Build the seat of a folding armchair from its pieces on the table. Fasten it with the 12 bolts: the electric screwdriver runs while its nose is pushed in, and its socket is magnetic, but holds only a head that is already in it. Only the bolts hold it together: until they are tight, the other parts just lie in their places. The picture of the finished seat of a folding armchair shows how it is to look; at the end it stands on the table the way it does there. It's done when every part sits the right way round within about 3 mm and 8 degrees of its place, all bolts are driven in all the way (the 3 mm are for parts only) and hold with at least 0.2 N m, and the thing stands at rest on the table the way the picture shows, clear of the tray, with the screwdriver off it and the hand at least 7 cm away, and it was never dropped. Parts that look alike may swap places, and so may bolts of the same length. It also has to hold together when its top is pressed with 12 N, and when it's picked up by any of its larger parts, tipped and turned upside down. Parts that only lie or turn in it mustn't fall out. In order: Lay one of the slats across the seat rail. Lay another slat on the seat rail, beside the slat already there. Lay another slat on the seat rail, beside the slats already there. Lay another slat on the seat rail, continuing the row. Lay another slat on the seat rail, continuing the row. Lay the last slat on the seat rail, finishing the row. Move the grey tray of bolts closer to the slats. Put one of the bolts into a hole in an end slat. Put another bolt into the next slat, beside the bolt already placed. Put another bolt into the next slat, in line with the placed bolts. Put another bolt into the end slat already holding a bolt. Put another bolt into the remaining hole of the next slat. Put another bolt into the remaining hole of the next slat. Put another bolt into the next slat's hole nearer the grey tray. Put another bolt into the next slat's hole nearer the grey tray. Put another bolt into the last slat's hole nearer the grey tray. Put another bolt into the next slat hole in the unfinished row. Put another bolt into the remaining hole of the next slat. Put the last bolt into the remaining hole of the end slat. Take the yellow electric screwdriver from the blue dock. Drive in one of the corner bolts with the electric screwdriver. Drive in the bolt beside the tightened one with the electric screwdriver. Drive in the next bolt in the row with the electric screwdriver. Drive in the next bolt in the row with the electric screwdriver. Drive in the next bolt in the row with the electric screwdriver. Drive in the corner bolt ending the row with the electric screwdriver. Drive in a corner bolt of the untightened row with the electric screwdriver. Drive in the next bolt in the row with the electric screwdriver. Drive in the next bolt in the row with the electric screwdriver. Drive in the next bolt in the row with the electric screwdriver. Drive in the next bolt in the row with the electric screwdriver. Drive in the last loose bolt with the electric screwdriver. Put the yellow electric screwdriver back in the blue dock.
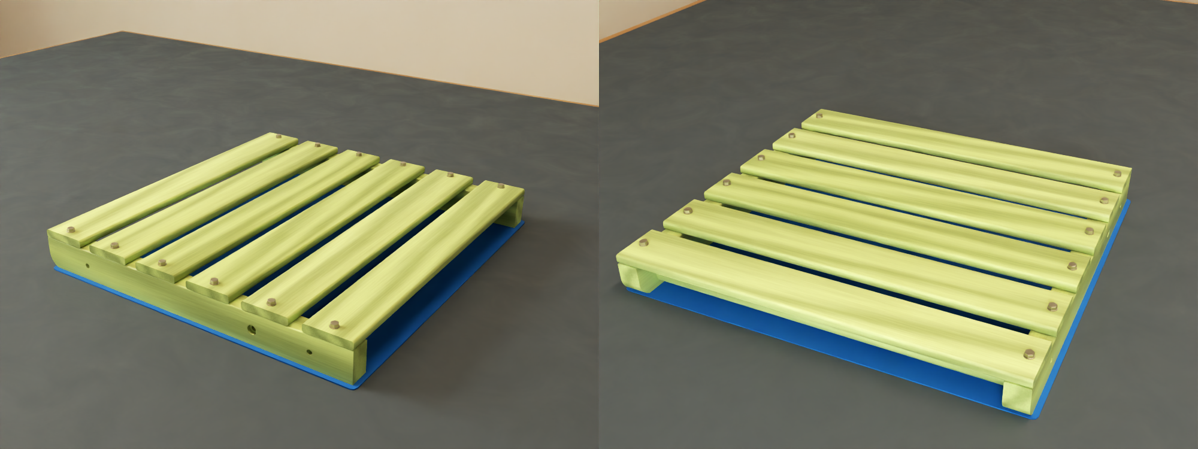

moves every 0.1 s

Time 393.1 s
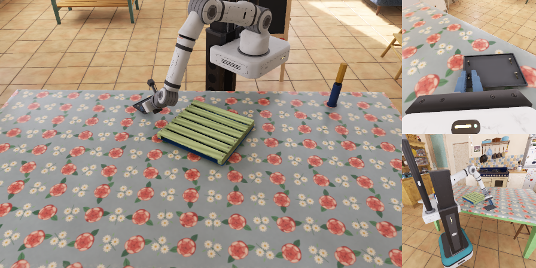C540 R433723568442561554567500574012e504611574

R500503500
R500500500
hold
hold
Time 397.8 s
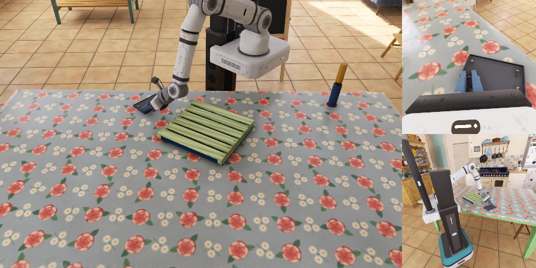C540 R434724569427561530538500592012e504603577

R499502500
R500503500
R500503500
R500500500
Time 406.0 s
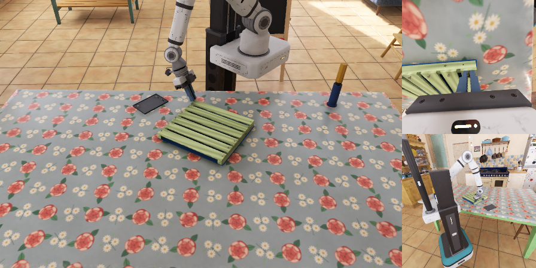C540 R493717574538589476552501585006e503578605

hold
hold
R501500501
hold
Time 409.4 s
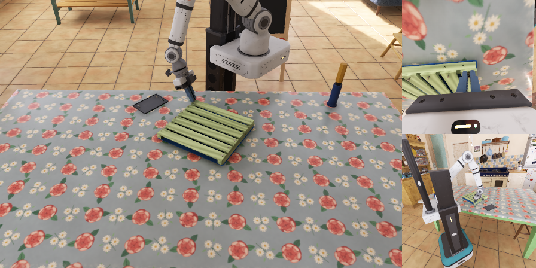C540 R493717574537590476553501585006e503579605

hold
hold
hold
hold
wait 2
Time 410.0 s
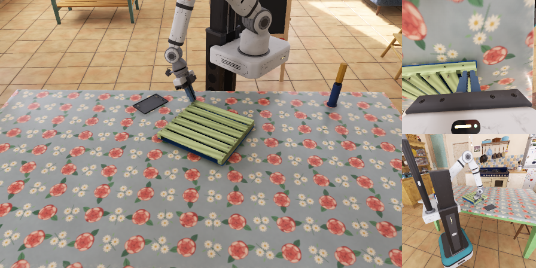C540 R493717574537590476553501585006e503579605

hold
hold
hold
hold
hold
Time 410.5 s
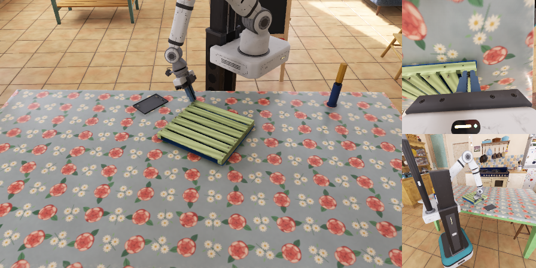C540 R493717574537590476553501585006e503579605

hold
hold
hold
hold
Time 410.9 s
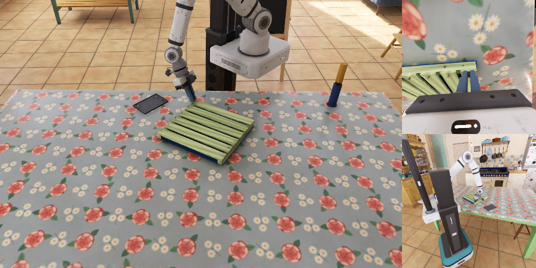C540 R493717574537590476553501585006e503579605

hold
hold
hold
hold
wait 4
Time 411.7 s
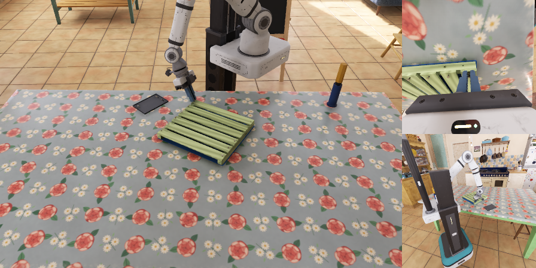C540 R493717574537590476553501585006e503579605

hold
hold
hold
hold
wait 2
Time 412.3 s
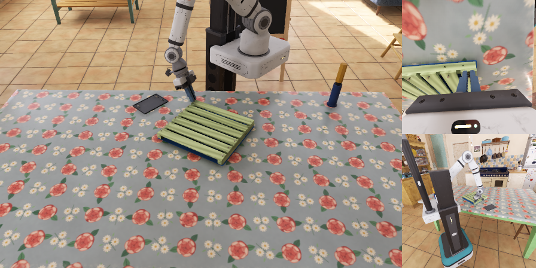C540 R493717574537590476553501585006e503579605

hold
hold
R500500500
R500501500500500499514
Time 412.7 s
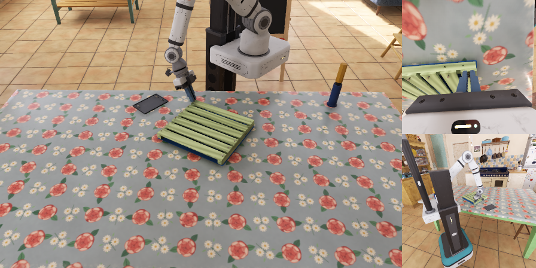C540 R493717574537590476553501585006e503579605

R500501500500500499506
hold
hold
hold
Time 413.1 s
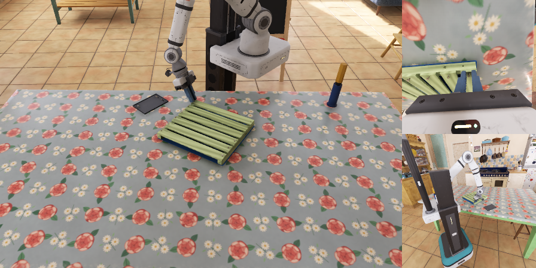C540 R493718574538589476553500585012e503579605

hold
R500498500
R500493500
R500487500501502500500
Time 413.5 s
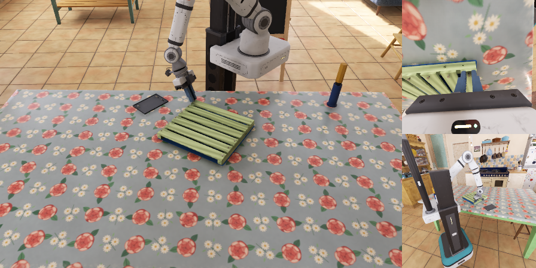C540 R493717574538589476553500585012e503579605

R499484500502507498500
R497484501504514495500
R492486503506522492500
R489489504508527491500
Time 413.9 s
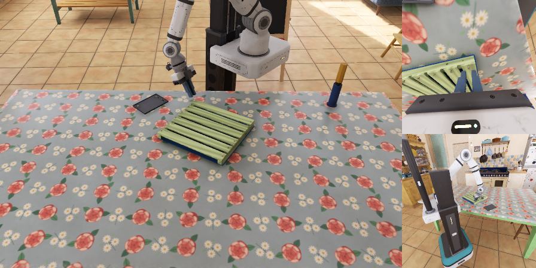C540 R491710574538589474567492574012e505575608

R487493505509529489500
R486496505509529488500
R486498505509529487500
R487499505510528487500
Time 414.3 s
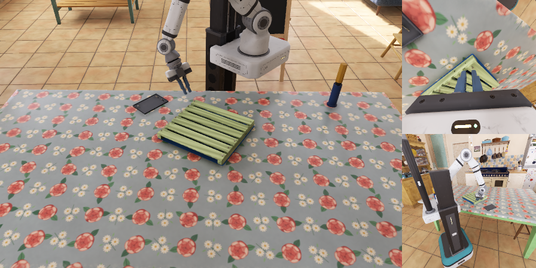C540 R486708576540586470586475544012e503576612

R487500505510528487500
R487500505510528486500
R487501504511527486500
R487502504511527485500
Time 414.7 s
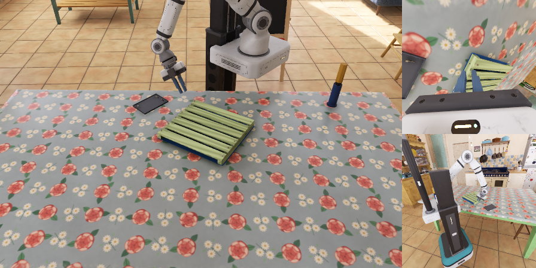C540 R481708578544583465589455503012e498579615

R487502504511527485500
R488502505511526485500
R487501504511526485500
R488501504512526484500
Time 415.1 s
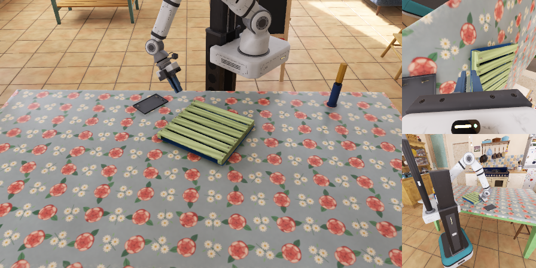C540 R475709580547579461569440460012e494583617

R487502505512526483500
R487503505512525483500
R488503505512525483500
R488502504513524483500
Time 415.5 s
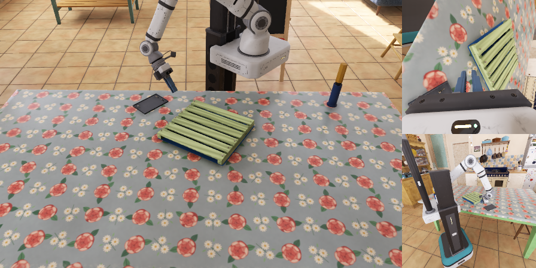C540 R471710582550575458539437433012e489588620

R487503504513524483500
R487504504513524483500
R487505505513524482500
R486504505513523482500
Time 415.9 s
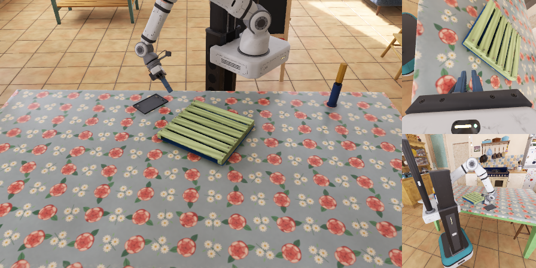C540 R465711583553571454493449414012e485593622

R486505505514523481500
R486506505514523481500
R486508505514522481500
R486508505514521482500
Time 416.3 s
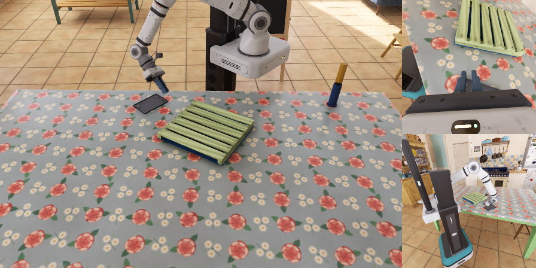C540 R460713585555567450459470414012e481600625

R487508505513518484500
R490509504510515487500
R493509502506510491500
R495509501503506495500
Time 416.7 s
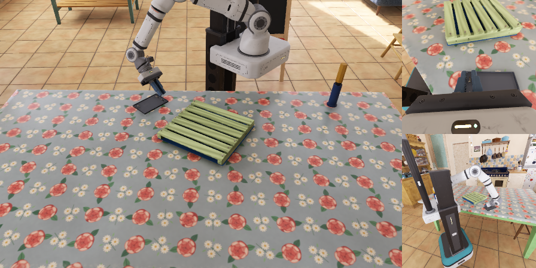C540 R455718587557563448435496424012e477606627

R497507501502502498500
R499506501
R500504500500500499500
R500503500
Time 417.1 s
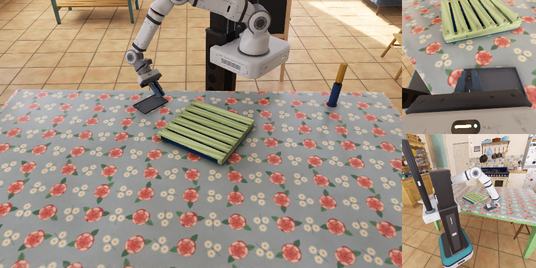C540 R454720587557563448433499426012e476609627

R500503500500501499500
R500502500500501499500
R500501500500500499500
R500500500
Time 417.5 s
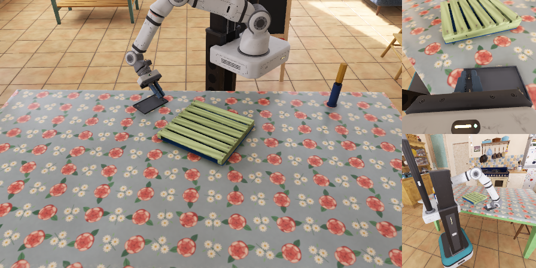C540 R454721587558562447433500426012e476611627

hold
hold
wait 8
R500500500500501500500
R501502499500503500500
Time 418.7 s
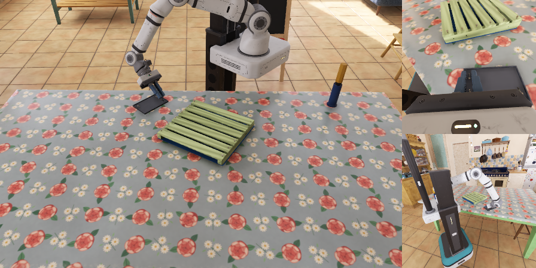C540 R454721587558562447432500427012e476611627

R501504500500505500500
R501505500
R501505500500502500500
R501504499
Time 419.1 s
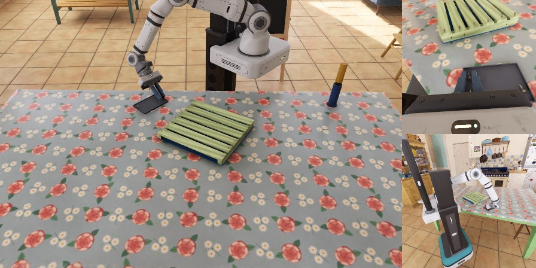C540 R454723587555562444429500429012e476611628

R501503499
R500502500
R500503500
R500500500
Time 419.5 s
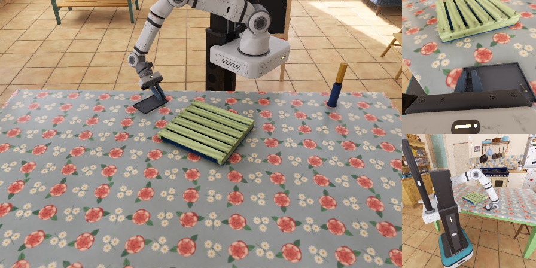C540 R454724587555562444429500430012e475612627

hold
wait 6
R499499500
hold
R497500499
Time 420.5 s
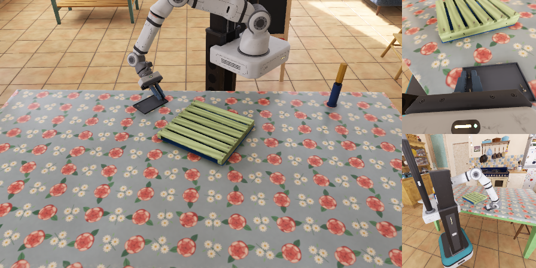C540 R454723587555562444429500430012e475611628

R497500498
R498500497
R499501498
R499501498
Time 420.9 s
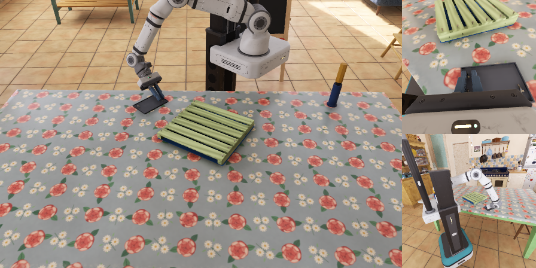C540 R453724586555562444429500430012e475612627

hold
R499500499
R500498500
R501497500
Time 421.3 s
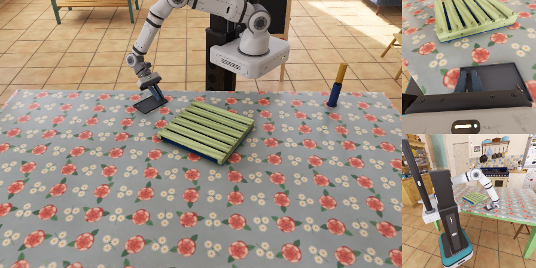C540 R453723586555562444429500430012e475612627

R502495501
R502496502
R501497502
hold
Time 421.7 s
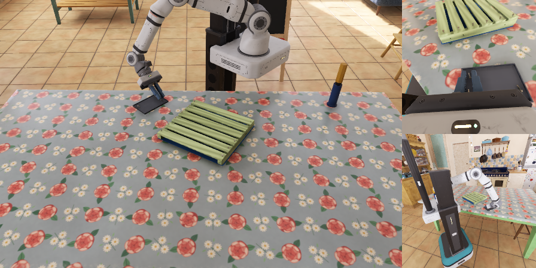C540 R453722586555562444429500430012e476611627

hold
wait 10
R500500499500497500500
R500500499500491500500
R500501498500488499500
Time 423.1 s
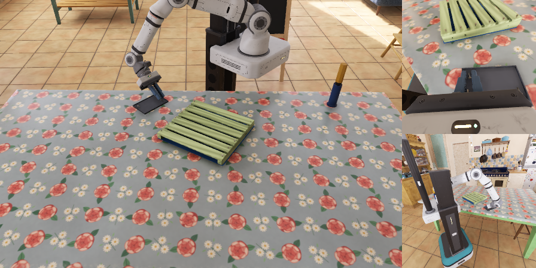C540 R453722586558562447433500426012e475612626

R500503498500488499500
R500505498500490500500
R500504499
R500503500500498500500
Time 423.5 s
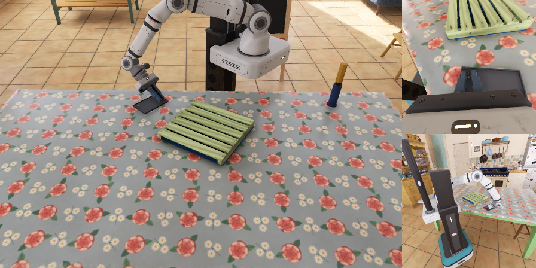C540 R453724586565562455443500418012e474616623

R500503501
R500503500
R500502500
R500500500
hold
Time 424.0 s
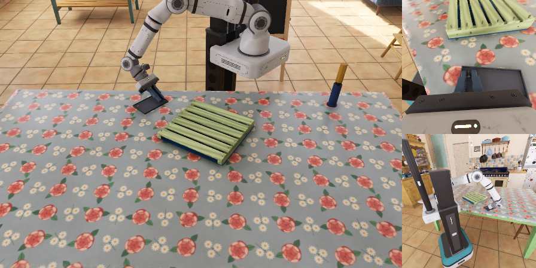C540 R453724586565561456444500417012e474617623

hold
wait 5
R501500499500500500488
hold
hold
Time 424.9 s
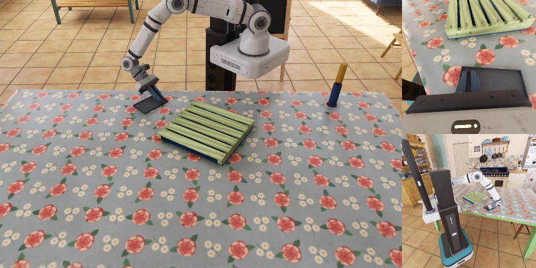C540 R453724586565562456443500418007e474617623

R500500500
hold
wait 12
R500499500
R500494500
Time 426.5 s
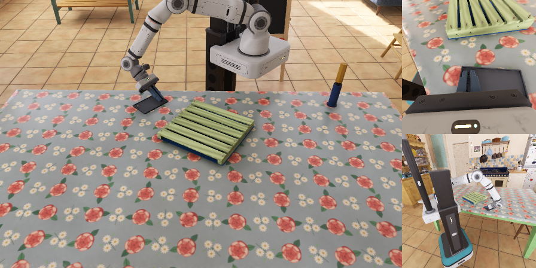C540 R453724586565562456443500418006e474617623

R501488499502500500500
R506481495505499501500
R513478490510497501500
R523478480515495500500
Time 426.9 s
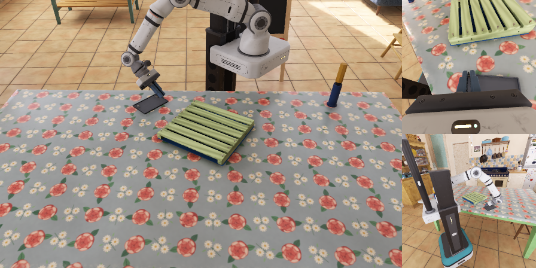C540 R456717583565566463445508417006e477610620

R531481473519493500500
R536485469522492502500
R537488469523492504500
R538491469523492506500
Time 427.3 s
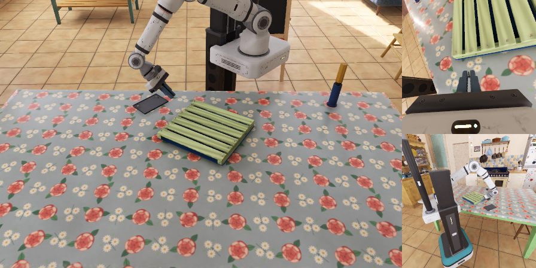C540 R471711571565576492453531417006e488599605

R538493469522492508500
R539494468521493511500
R539494468519493514500
R538494468517493516500
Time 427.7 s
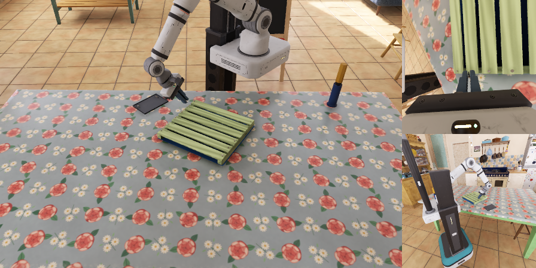C540 R487709558550584521455546424006e503591589

R538494468515493518500
R538495468513494519500
R538495468511494520500
R538497468508494521500
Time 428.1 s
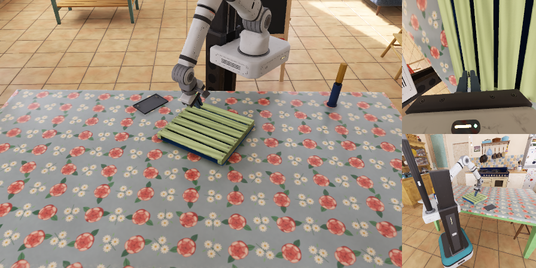C540 R500707547527589537449546427006e521586576

R538498467505494521500
R539498467502494521500
R540499469499495520500
R539498468497495520500
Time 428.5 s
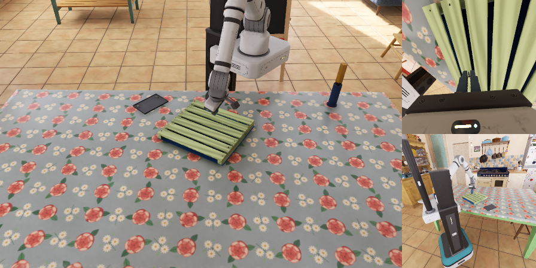C540 R518706532493591541443530423006e540584568

R539499467495495518500
R539501466493495516500
R538504469491496514500
R533505473492496511500
